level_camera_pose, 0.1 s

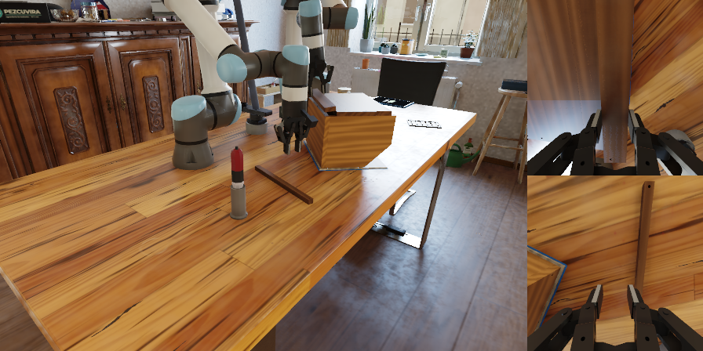R 94 375 1009, 1 100 0, -83 1 -56, 35. L 200 250 1275, 16 99 1, -99 16 -7, 36. Camera 489, 0 43 90, 100 -1 0
R524594502501600500417501444035 L550562569516599501401516493036

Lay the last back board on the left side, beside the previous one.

L550564569517599502402517492026
